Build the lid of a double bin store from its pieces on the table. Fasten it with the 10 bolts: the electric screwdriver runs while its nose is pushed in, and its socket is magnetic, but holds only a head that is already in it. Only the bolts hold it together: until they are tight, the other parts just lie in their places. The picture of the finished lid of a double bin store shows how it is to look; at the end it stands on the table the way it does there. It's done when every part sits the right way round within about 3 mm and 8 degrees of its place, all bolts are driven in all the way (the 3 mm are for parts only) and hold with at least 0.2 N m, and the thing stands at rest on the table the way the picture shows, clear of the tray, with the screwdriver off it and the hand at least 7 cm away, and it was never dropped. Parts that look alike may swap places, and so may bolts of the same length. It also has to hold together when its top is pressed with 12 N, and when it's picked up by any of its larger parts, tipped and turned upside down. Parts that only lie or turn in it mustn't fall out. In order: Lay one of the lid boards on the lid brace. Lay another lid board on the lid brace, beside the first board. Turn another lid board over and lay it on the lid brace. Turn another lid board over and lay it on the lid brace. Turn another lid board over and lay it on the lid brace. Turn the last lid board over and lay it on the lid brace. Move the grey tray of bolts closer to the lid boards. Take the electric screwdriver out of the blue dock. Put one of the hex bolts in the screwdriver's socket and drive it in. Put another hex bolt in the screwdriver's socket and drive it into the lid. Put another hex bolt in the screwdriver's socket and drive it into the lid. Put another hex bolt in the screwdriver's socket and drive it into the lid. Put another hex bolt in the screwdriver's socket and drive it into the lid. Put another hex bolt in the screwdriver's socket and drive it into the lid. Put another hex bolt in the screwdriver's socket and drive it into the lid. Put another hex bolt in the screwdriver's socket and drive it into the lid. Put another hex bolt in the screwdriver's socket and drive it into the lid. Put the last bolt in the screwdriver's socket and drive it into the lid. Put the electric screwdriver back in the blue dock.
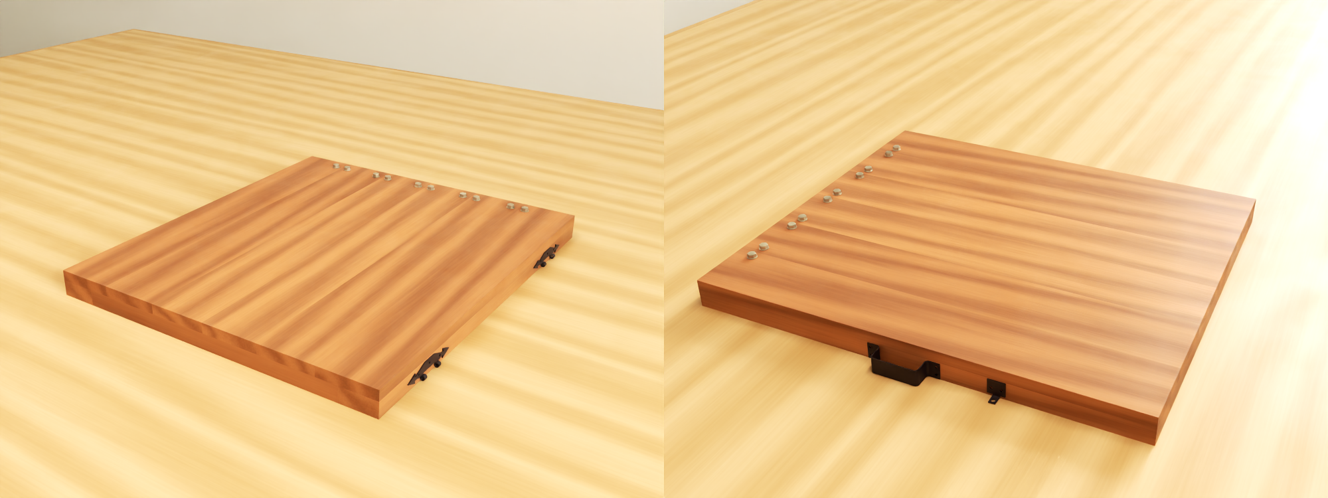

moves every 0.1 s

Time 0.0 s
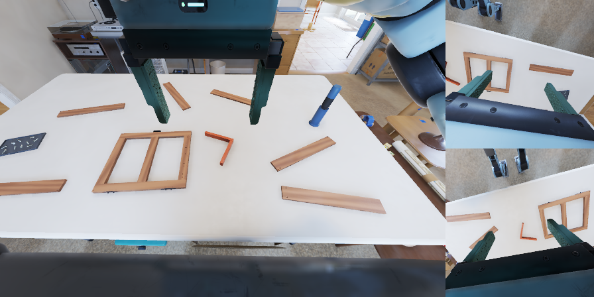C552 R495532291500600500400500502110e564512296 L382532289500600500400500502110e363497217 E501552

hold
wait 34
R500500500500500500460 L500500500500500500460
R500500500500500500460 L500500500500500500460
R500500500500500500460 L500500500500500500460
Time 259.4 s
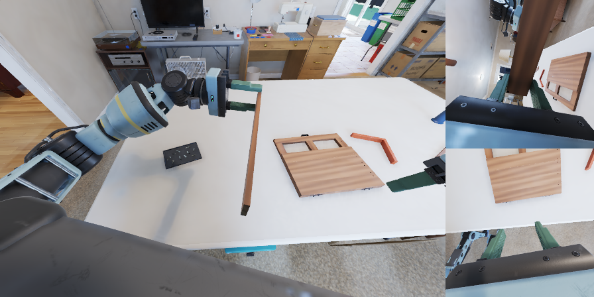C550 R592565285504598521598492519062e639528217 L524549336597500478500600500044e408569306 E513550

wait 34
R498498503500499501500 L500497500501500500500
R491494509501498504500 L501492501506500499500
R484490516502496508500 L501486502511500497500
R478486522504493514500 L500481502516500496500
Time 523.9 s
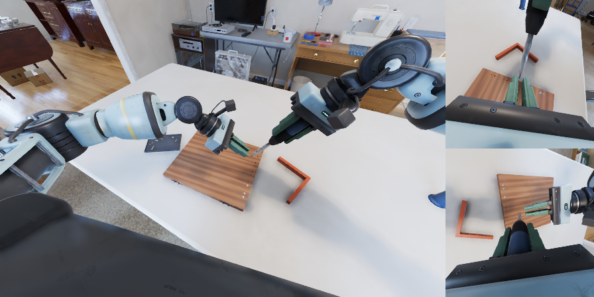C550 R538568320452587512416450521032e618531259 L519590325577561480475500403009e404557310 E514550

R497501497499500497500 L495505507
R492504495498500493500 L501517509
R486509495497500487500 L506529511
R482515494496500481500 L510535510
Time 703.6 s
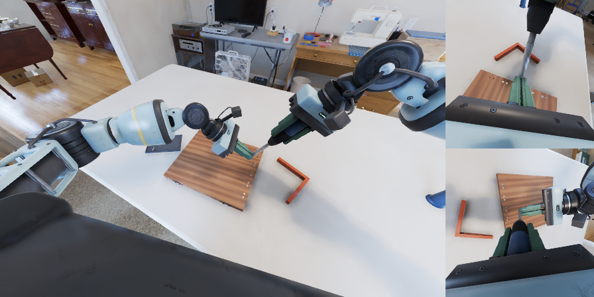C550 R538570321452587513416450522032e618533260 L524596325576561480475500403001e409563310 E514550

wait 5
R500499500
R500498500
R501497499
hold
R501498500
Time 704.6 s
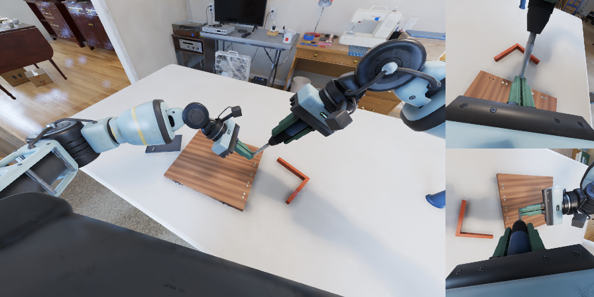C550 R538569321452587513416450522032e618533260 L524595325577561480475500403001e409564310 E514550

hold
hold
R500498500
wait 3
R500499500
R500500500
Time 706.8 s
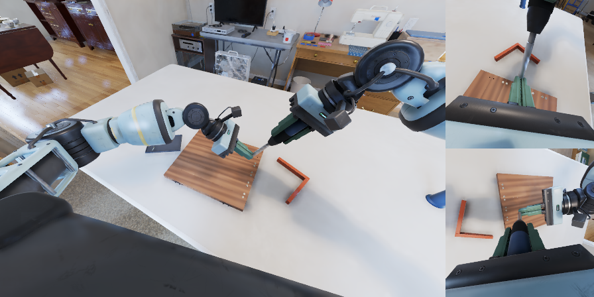C550 R538570321452587513416450522032e618533260 L524596325577561480475500403001e409564310 E514550

hold
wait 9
L500500500500500500515
L500500500500500500509
hold
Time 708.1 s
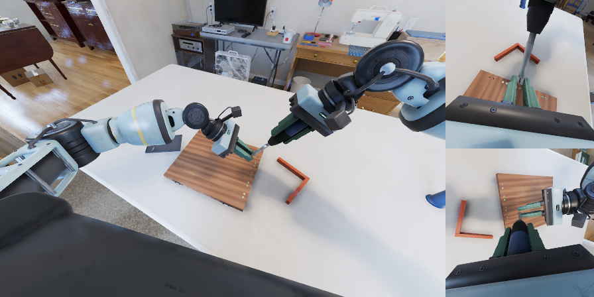C550 R538570321452587513416450522032e618533260 L524596325577561480475500403009e409564310 E514550

hold
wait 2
L498498500
L491493502
L486489504
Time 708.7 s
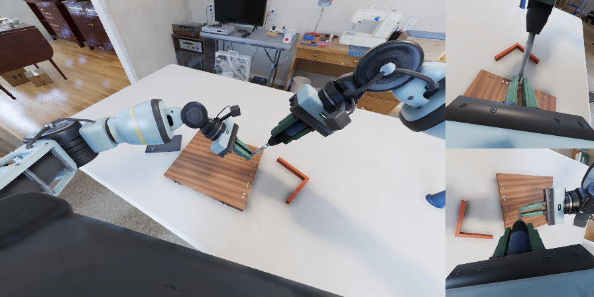C550 R538570321452587513416450522032e618533260 L522594325577561480475500403010e407563309 E514550

L487488503
R500499501500500499500 L490493503500500499500
R501500506499500497500 L495505505500500498500
R500503513498500494500 L499519508499500497500
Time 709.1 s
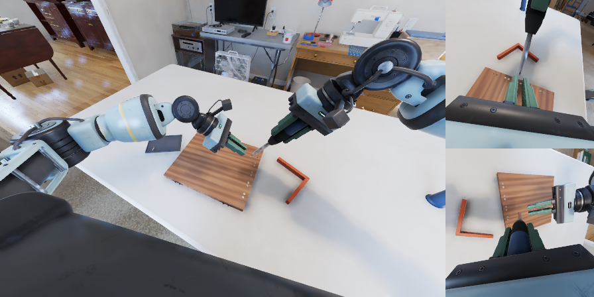C550 R538570323453588512415452522032e616533261 L518592327577560480475500403010e404563308 E514550

R498510522497500487500 L505530511498500494500
R497516528496500481500 L511536511498500492500
R496517529495500478500 L517533506498500493500
R497516528495500478500 L521525501499500495500
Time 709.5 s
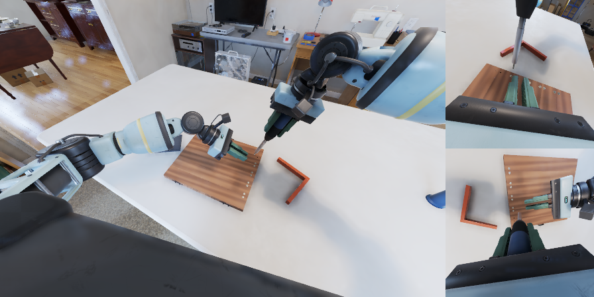C550 R537576333477597506406476524032e601528273 L522606331583551478475499403010e409574305 E514550

R497514526496500480500 L518515498
R497515522497500485500 L511508497
R498514514498500492500
R500512506500500497500 L501501499
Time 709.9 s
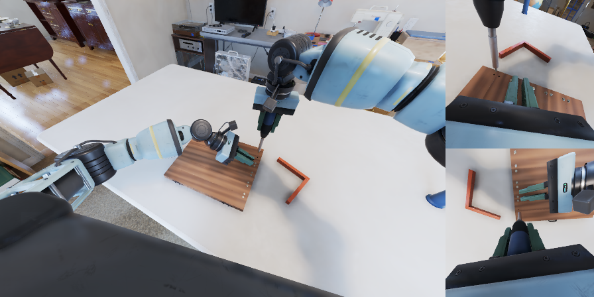C550 R536583343499600500403499525032e583528281 L528611330584550478475500403010e414578305 E514550

hold
R500501500
L500500500
hold
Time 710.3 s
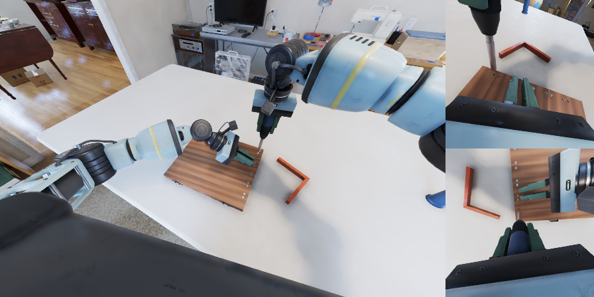C550 R536584343500600501403499525032e583529281 L528611330584550478475500403010e414578305 E514550

hold
hold
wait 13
R499502497
R498505493
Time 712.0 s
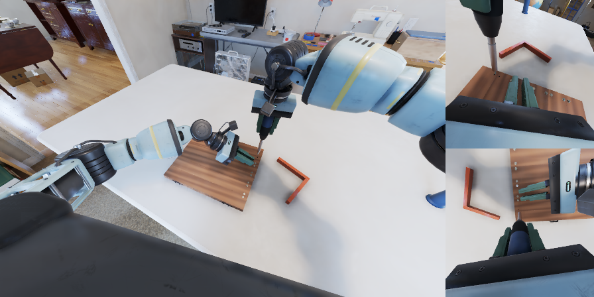C550 R535585342500600501403499525032e583529281 L528611330584550478475500403010e414578305 E514550

R499506494
R500505497
R501504499
hold
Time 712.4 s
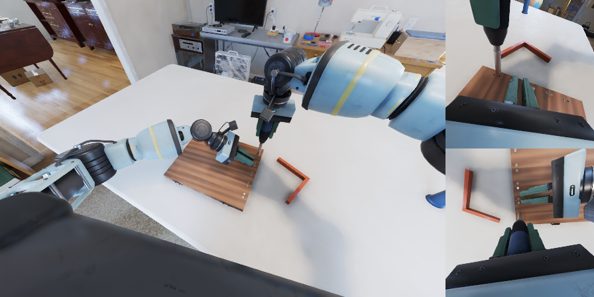C550 R535587341500600501403499525032e585530281 L528611330584550478475500403010e414578305 E514550

R500500500
R499500499
R500500499
R502500499
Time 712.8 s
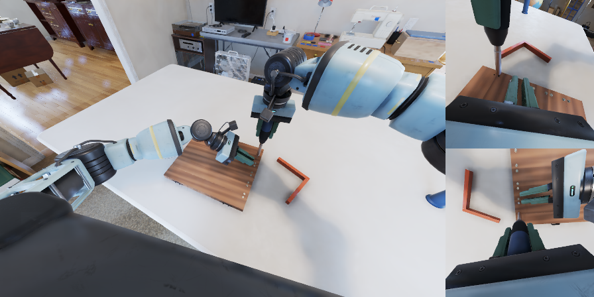C550 R535588341500600501403499525032e585530281 L528611330584550478475500403010e414578305 E514550

R501500500
R498500502
R498500500
R499499497
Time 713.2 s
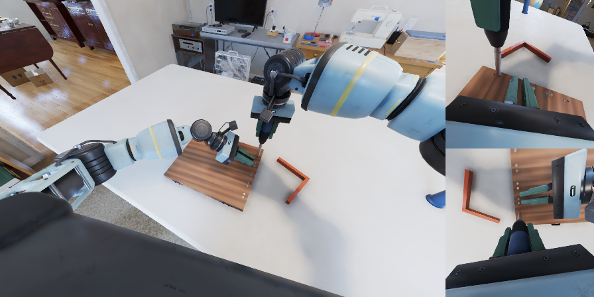C550 R535588341500600500403500525032e584530281 L528611330584550478475500403010e414578305 E514550

R502498499
R502499502
R500499502499500500500
R497500500
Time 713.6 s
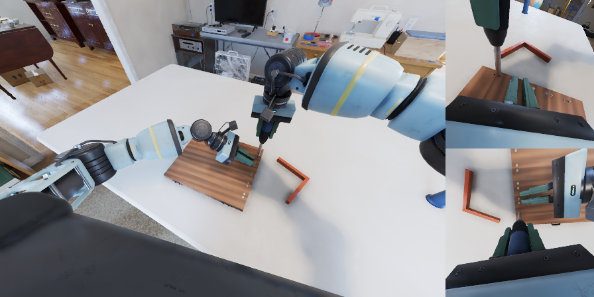C550 R535588341500600500403500525032e584530281 L528611330584550478475500403010e414578305 E514550

hold
R501500499
hold
R500500500
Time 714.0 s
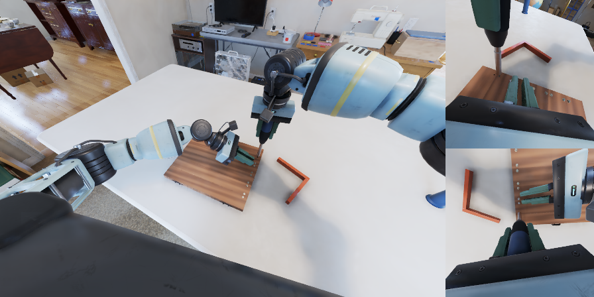C550 R535588341500600500403500525032e584530281 L528611330584550478475500403010e414578305 E514550

hold
R500500500
hold
hold
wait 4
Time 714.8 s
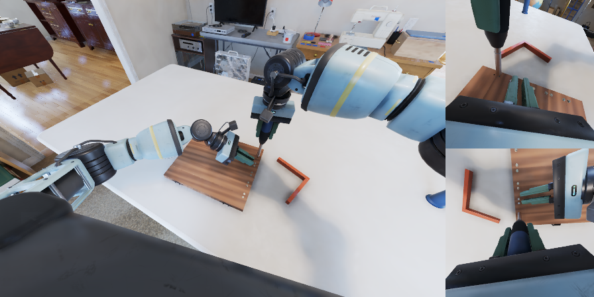C550 R535588341500600500403500525032e584531281 L528611330584550478475500403010e414578305 E514550

R500500500 L500502500
R500504500 L499508500e500501500
R500506500e499500500 L499511501
R499505500 L499510501
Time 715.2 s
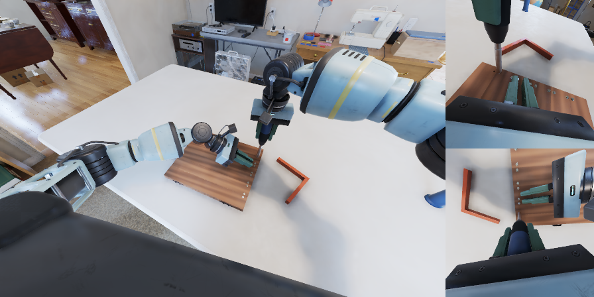C550 R535591341500600500403500525032e584532282 L528615331584550478475500403010e414579305 E514550

R499506500 L500508500
R500507500 L499508500
R499507500 L500503501
hold
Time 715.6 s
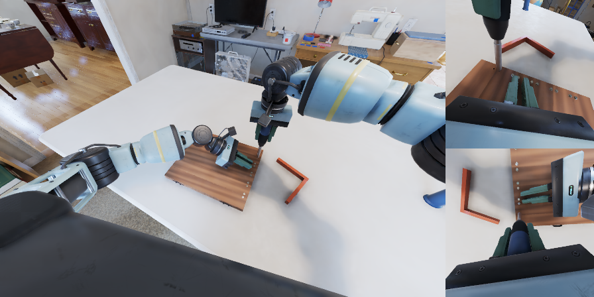C550 R535592342500600500403500525032e584533282 L528618331584550478475500403010e415580305 E514550

L500502500
R500505500
hold
R500506500
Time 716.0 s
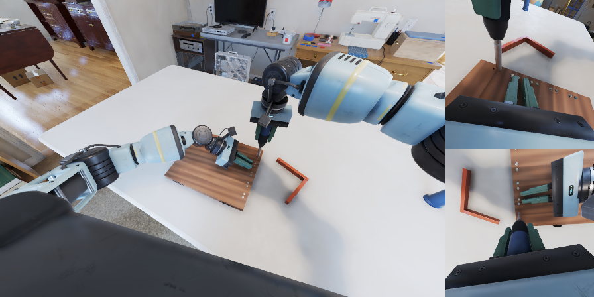C550 R535592342500600500403500525032e584533282 L528618331584550478475500403010e415580305 E514550

hold
hold
hold
hold
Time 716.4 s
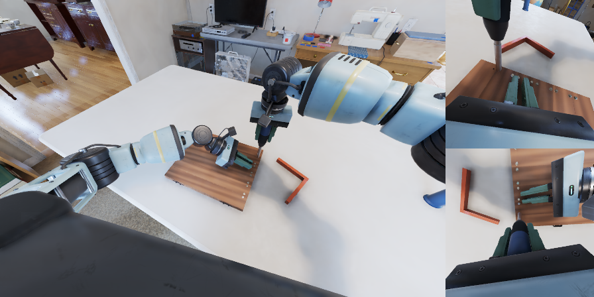C550 R536593342500600500403500525032e584533282 L528618331584549478475500403010e415580305 E514550

hold
R499505499
hold
R499505500
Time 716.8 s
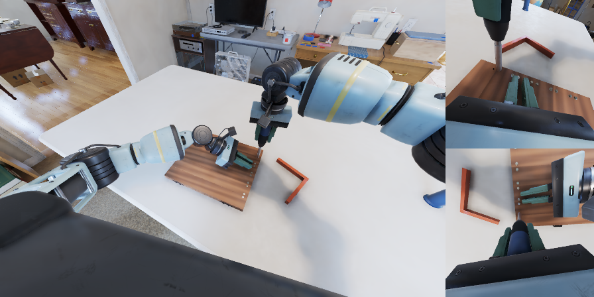C550 R535593341500600501403500525032e584533282 L528618331584549478475500403010e415580305 E514550

hold
R500506500
hold
hold
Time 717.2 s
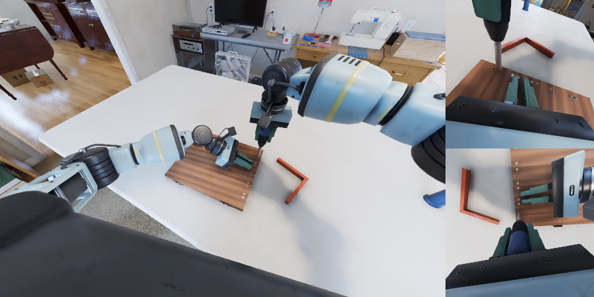C550 R535593342500600500403500525032e584533282 L528618331584549478475500403010e415580305 E514550

hold
hold
hold
hold
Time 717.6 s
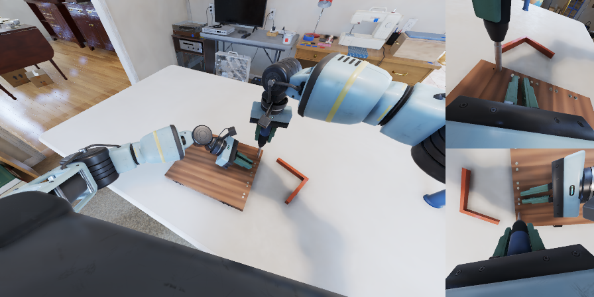C550 R535593342500600500403500525032e584533282 L528618331584549478475500403010e415580305 E514550

hold
R500506500
hold
R499506500
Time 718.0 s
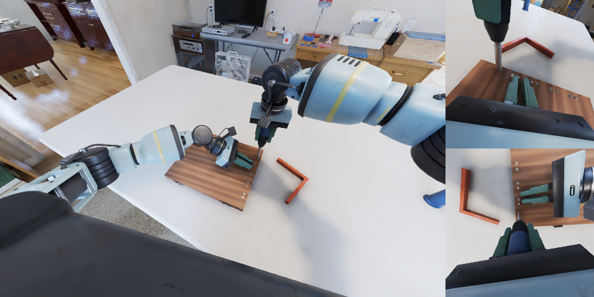C550 R535593342500600500403500525032e584533282 L528618331584550478475500403010e415580305 E514550

hold
hold
hold
hold
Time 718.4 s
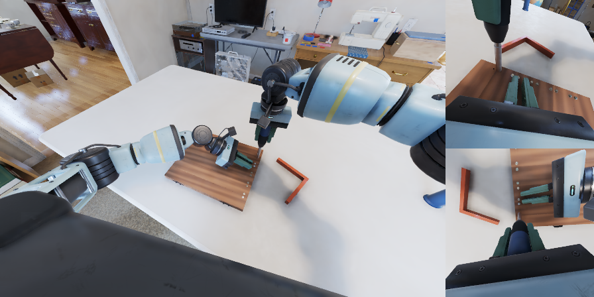C550 R535593342500600500403500525032e584533282 L528618331584550478475500403010e415580305 E514550

R500505500
hold
hold
hold
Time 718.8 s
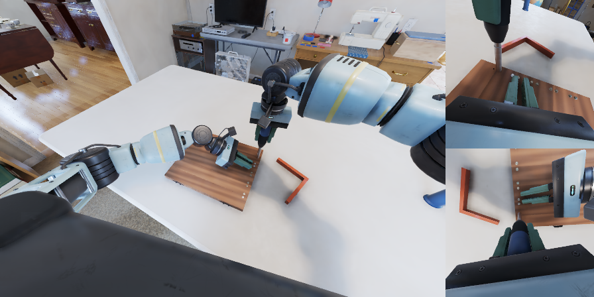C550 R535593342500600500403500525032e584533282 L528618331584550478475500403010e415580305 E514550

hold
hold
hold
hold
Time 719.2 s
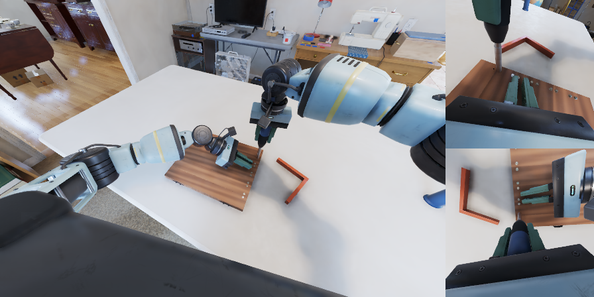C550 R535594342500600500403500525032e584533282 L528618331584550478475500403010e415580305 E514550

hold
hold
hold
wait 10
R499503500
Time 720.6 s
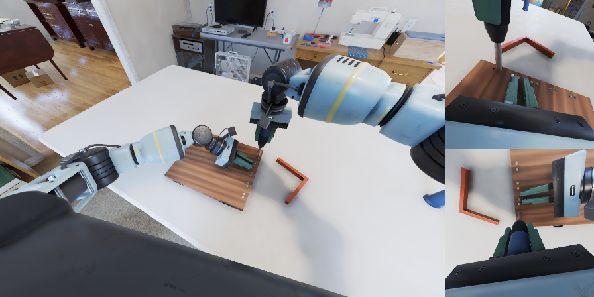C550 R535594342500600500403500525032e584533282 L528618331584550478475500403010e415580305 E514550

R499497500
R499490500
R500485500
R500480500 L497501500
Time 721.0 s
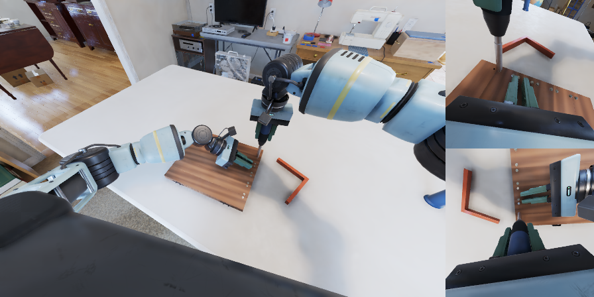C550 R535590341500600500403500525032e584531281 L528617331584549478475500403010e415580304 E514550

R500484500 L491496501
R500489500 L481491504502501500500
L469486508508505500500
R500498500 L461485509517510500500
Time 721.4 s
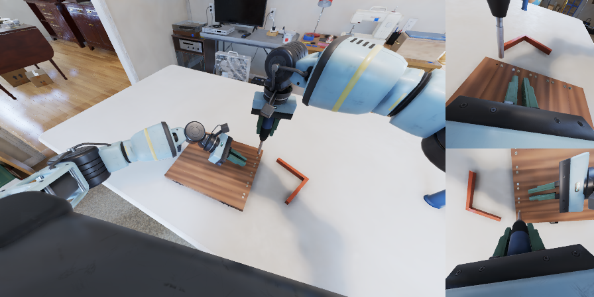C550 R535585341500600500403500525032e584529281 L519614333583551478472505404010e409578303 E514550

L459489509528518500500
L461496508536524501500
L464499508538528501500e482487497
L466500508538530501500
